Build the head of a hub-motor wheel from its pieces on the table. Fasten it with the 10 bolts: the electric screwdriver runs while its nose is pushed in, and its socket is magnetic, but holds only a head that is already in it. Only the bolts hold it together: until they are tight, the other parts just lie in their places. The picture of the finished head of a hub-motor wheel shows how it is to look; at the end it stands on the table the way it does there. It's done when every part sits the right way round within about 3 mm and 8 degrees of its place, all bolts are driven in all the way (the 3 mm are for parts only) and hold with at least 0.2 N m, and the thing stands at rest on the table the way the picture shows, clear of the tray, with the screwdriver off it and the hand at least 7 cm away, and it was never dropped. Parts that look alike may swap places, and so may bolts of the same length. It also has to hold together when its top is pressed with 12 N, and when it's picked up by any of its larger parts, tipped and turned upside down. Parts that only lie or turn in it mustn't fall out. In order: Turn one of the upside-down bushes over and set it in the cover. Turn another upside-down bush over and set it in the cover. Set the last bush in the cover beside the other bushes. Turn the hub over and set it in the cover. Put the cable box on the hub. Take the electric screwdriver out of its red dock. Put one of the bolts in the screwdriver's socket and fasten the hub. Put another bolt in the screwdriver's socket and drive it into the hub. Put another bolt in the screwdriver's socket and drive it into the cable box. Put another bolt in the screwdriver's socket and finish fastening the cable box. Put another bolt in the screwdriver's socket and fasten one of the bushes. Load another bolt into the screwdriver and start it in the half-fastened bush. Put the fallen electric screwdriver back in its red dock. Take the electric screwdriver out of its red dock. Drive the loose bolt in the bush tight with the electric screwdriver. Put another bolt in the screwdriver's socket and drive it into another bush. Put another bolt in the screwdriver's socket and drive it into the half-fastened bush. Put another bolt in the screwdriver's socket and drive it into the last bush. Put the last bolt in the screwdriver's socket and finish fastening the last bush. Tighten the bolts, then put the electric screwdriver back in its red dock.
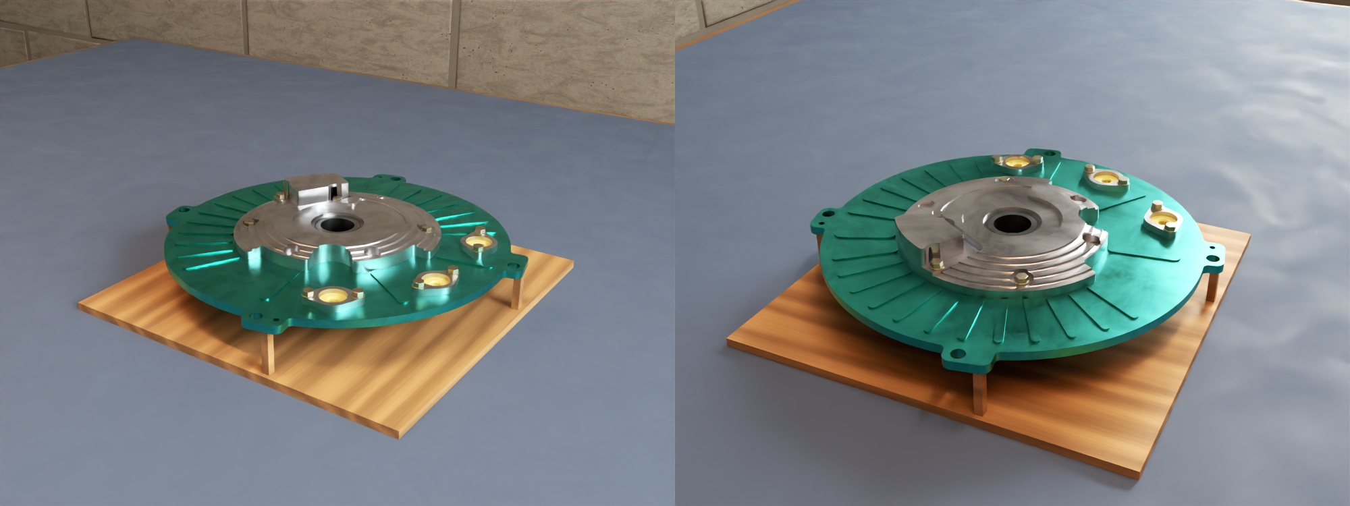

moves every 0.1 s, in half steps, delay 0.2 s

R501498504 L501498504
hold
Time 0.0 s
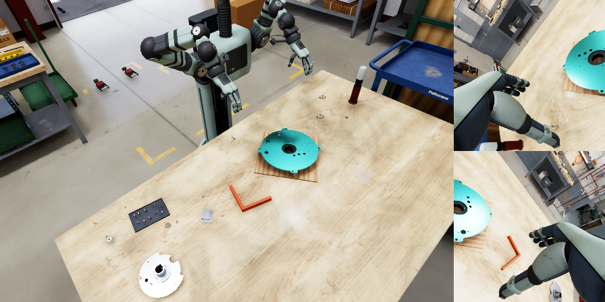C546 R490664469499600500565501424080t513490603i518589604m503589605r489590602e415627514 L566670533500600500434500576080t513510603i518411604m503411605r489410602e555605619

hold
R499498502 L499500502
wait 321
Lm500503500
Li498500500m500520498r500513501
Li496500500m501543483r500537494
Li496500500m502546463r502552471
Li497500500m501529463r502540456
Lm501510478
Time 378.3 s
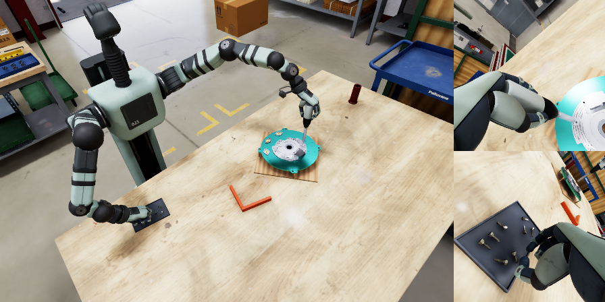C546 R398743391499600500584501554004t515527590i515552592m506536563r492534555e380642407 L569694480500600493411503546027t514481605i521442605m506441605r492464547e490642533

hold
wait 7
Lt501471489
hold
hold
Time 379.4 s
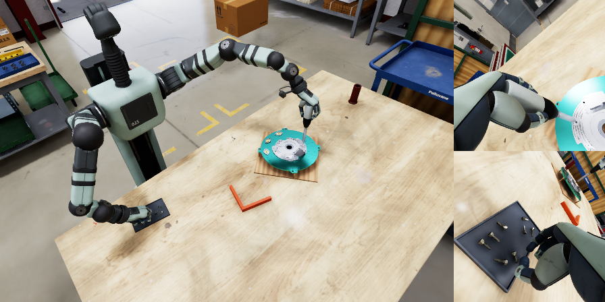C546 R398743391499600500584501554004t515527590i515552592m506536563r492534555e380642407 L569694480500600493411503546027t514481605i521441605m506441605r492464547e490642533

hold
hold
L494496500
L494498500
L495498503
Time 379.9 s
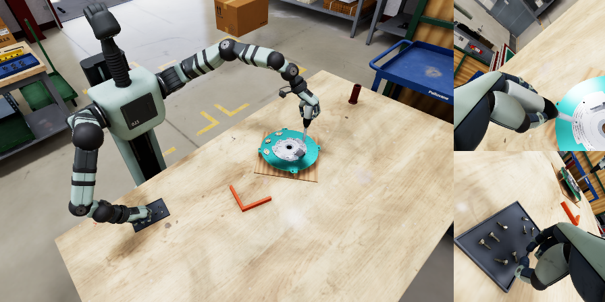C546 R398743391499600500584501554004t515527590i515552592m506536563r492534555e380642407 L569694480500600493411503546027t513481604i521442605m506441606r492464547e490642533

L494500504
hold
hold
hold
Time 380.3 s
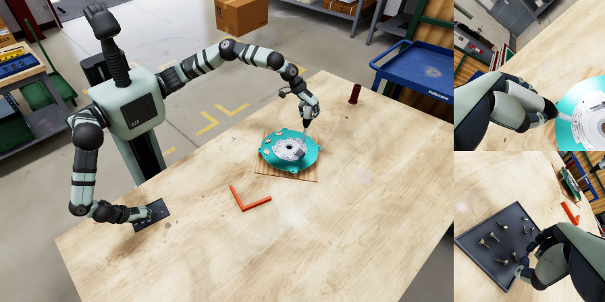C546 R398743391499600500584501554004t515527590i515552592m506536563r492534555e380642407 L569695480500600493411503545027t513481604i521442605m506441606r492464547e490642534

hold
hold
hold
Lt503471489
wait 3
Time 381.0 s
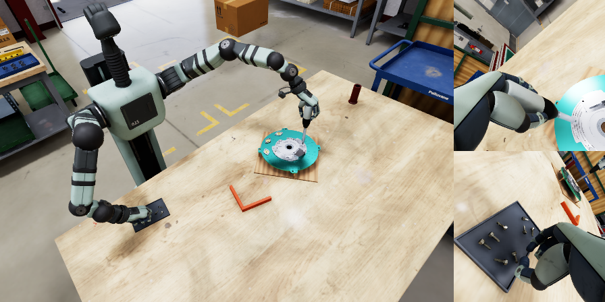C546 R398743391499600500584501554004t515527590i515552592m506536563r492534555e380642407 L569695480500600493411503546027t513481605i521441605m506441606r492464547e490642534

hold
hold
hold
hold
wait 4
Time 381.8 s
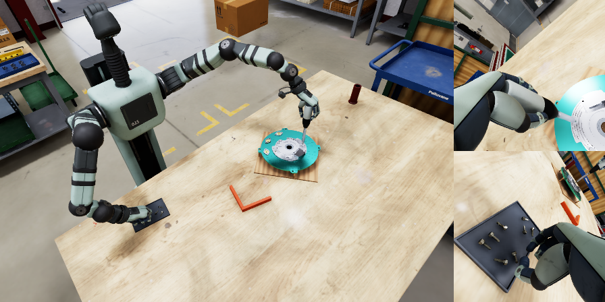C546 R398743391499600500584501554004t515527590i515552592m506536563r492534555e380642407 L569695480500600493411503546027t513481605i521441605m506441606r492464547e490642534

hold
hold
hold
hold
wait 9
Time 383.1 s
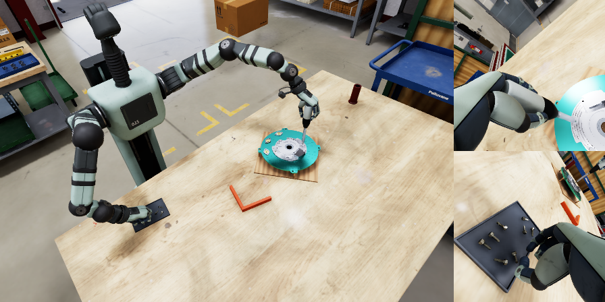C546 R398743391499600500584501554004t515527590i515552592m506536563r492534555e380642407 L569695480500600493411503546027t513481605i521441605m506441606r492464547e490642534

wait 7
L495496503
L495498503
L496500501
hold
L496498501
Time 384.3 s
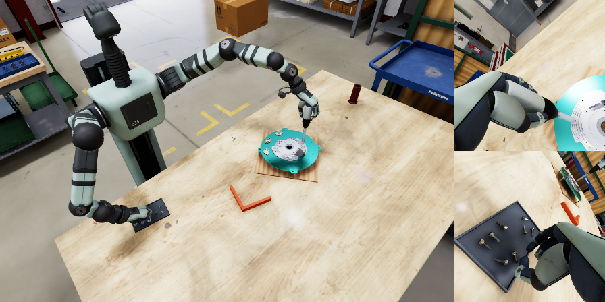C546 R398743391499600500584501554004t515527590i515552592m506536563r492534555e380642407 L568695480500600493411503546027t513481605i521441605m506441606r492464547e490642534

hold
hold
hold
hold
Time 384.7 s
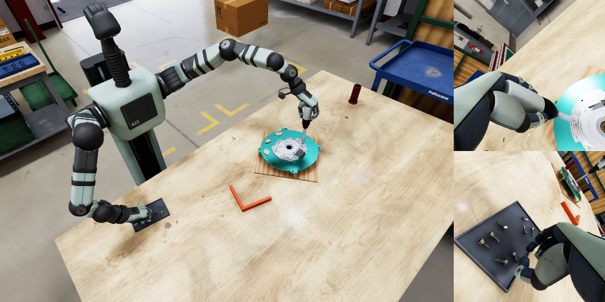C546 R398743391499600500584501554004t515527590i515552592m506536563r492534555e380642407 L568696480500600493411503546027t513481605i521441605m506441606r492464547e490642534

hold
hold
hold
hold
Lt502471489
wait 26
Lt502474491i498513496m499513495
L496500501t501479494i498510497m499511496
L496504501t501482495i498509498m500509497
L496506501t500485496i498507498m500508497
L496506501t500486497m500507498
